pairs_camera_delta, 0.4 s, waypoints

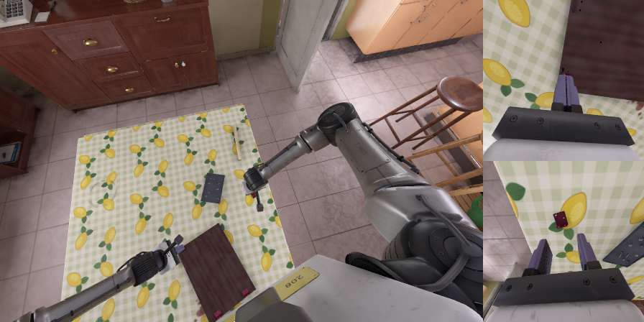R 53 130 812, 0 36 93, -92 36 -14, 45. L -258 365 710, 31 14 94, 55 78 -30, 0. Base. Camera 873, 0 -36 -93

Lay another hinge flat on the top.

R: position x=+0 y=+7 z=+17 rotation rx=+0.0 ry=-1.9 rz=-4.9 grip=+3 | L: position x=+0 y=+0 z=+0 rotation rx=+0.0 ry=+0.0 rz=-0.3 | base forward=+0 left=+0 turn_left=+0.0
